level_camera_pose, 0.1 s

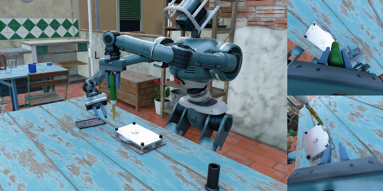R -203 474 1175, 42 56 -72, -90 18 -39, 24. L -133 294 1094, 0 100 -1, -94 0 34, 34. Base. Camera 567, 0 30 96, 100 -1 0
R449619544542556428410518461024 L467574524500600499406500534034 B500500500

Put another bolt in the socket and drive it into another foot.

R443622556531579447405522477024 L473575533500600499406500534000
